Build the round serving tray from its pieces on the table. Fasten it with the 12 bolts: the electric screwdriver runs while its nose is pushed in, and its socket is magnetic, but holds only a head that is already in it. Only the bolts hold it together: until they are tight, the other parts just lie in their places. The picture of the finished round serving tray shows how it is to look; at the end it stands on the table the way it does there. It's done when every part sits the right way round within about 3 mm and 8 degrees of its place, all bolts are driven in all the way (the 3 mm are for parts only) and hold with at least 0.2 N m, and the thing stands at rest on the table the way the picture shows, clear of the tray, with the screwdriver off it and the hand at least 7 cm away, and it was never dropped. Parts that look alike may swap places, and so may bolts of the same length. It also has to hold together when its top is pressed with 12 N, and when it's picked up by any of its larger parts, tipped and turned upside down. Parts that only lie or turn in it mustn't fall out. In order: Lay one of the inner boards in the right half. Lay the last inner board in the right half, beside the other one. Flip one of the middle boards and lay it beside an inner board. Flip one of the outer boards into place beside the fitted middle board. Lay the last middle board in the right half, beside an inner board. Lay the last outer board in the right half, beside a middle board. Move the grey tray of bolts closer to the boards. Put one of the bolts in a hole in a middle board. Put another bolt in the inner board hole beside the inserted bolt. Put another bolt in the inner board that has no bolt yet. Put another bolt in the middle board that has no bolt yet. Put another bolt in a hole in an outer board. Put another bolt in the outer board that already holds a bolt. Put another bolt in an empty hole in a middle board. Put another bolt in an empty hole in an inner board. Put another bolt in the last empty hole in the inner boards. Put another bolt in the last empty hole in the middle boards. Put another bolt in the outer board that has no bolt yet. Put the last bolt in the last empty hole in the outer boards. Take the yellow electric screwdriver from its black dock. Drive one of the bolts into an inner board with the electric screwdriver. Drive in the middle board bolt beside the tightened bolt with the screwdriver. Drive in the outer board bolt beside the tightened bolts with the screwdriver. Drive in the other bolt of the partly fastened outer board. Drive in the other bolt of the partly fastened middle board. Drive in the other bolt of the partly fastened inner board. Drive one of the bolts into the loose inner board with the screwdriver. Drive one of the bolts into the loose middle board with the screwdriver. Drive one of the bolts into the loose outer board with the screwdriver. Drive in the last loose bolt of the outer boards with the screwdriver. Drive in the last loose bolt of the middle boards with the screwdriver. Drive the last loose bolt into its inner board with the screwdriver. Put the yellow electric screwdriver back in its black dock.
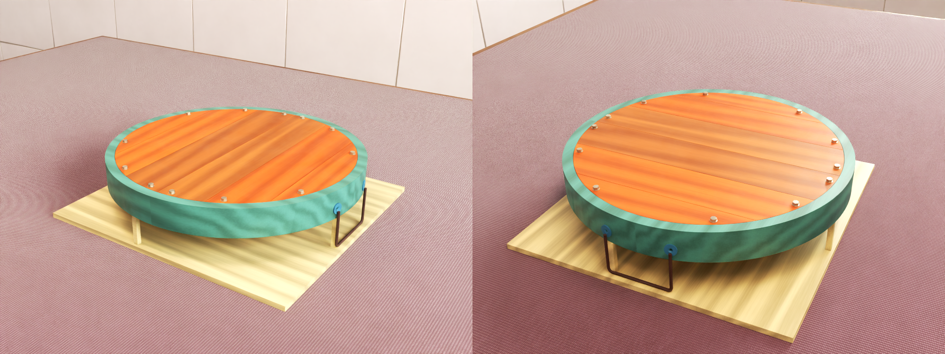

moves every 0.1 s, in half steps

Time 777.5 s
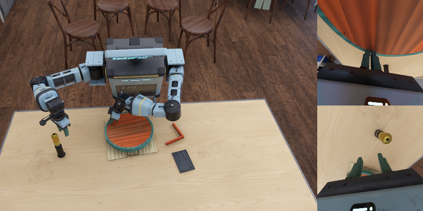C546 R375817501500600501423500564044e333785561 L428854552455589496500495400006e525800531

hold
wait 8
L502502499
L503504497
L503504497
L501504498
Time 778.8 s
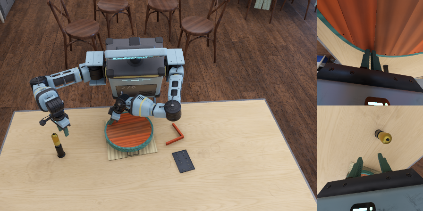C546 R375817501500600501423500564044e333785561 L428854552455589496500495400006e526800531

L502504499
hold
L504504501
L507504502
L505504503
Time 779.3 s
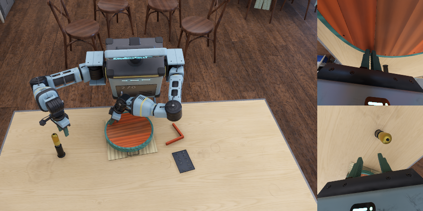C546 R375817501500600501423500564044e333785561 L429854552455589496500495400006e527800531

L501504504
L497504505
L495504504
hold
L496504499
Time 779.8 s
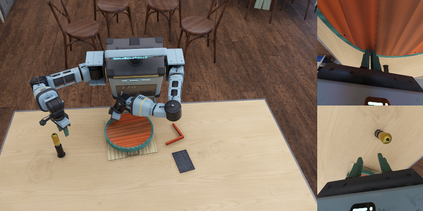C546 R375817501500600501423500564044e333785561 L429854552455589496500495400006e526800531

L497504497
L501504496e500494500
L504502499
L504500501
hold
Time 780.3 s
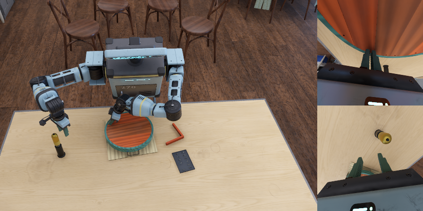C546 R375817501500600501423500564044e333785561 L428855552455589496499495400006e526800531

L502502501
hold
L502504501
hold
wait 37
L502500499499500498514
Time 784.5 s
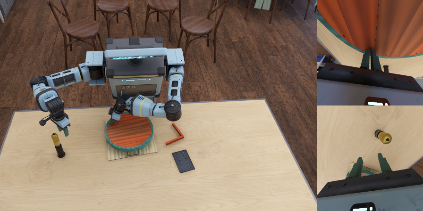C546 R375817501500600501423500564044e333785561 L428856552455589496500495400006e526800531

L502500499499500498507
hold
hold
hold
hold
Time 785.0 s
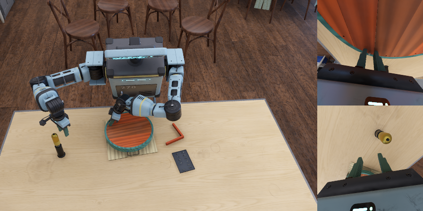C546 R375817501500600501423500564044e333785561 L429856552455589496500495400020e526800531

hold
hold
L502496499502500499500
L508480498505498495500
L516468491507496488500
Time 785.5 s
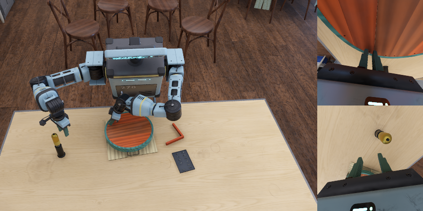C546 R375817501500600501423500564044e333785561 L429854552457590497500497400013e526798531

L529472485510494478500
L543480477513494471500
L556482471515492466500
L567486464515492466500
L578490461513492467500
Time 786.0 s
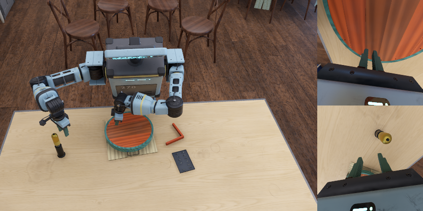C546 R375817501500600501423500564044e333785561 L442848545482598506507508401013e528790530

L588494458513492467500e531474499
L593496455512492468500
L596498450510492468500
L598500449510492468500
L598500449508492469500
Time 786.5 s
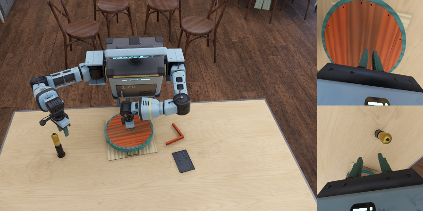C546 R375817501500600501423500564044e333785561 L468846532511598517518515403013e538785530

L598500451506492471500e532484503
L596500452506494471500
L596500450506494471500
L596502450504494472500e518472503
L596506450504496472500e511466503
